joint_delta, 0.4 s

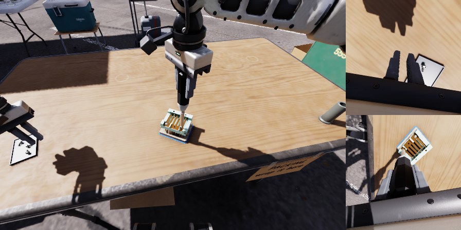R joints 99 19 -88 92 -81 95 -50, 433 -32 243, 0 -1 -100, 83 55 -1, 33. L joints 79 77 -98 82 -76 78 -140, 384 461 73, -11 -23 -97, -64 76 -10, 15. Torso joints 389. Base. Head 0 49. Camera 118 0 499, 66 0 -75, 0 -100 0

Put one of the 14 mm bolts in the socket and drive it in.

R500500500500500500500467 L482544497510374425446500 B500500500
